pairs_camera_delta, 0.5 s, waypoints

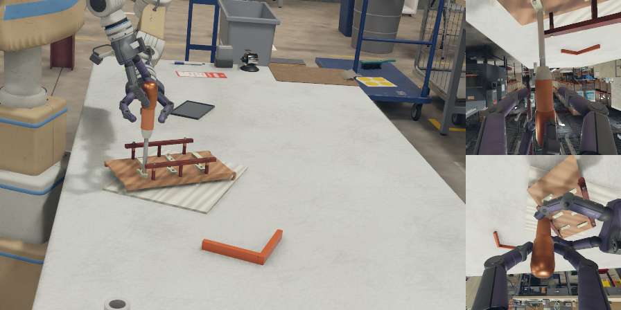R -191 -128 1718, 36 89 28, 14 -35 93, 29, tips 0 -23 145, 0 22 145. L -196 -85 1741, 13 64 -76, 98 2 19, 48, tips 0 33 146, 0 -32 147. Base. Camera 739, 9 -93 -36

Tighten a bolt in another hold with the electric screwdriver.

R: position x=+0 y=+1 z=+0 grip=-15 thumb thumb_x=+0 thumb_y=+23 thumb_z=-10 index index_x=+0 index_y=-33 index_z=-15 | L: position x=+0 y=+0 z=+0 grip=-10 thumb thumb_x=+0 thumb_y=-5 thumb_z=+0 index index_x=+0 index_y=+6 index_z=+0 | base forward=+0 left=+0 turn_left=+0.0
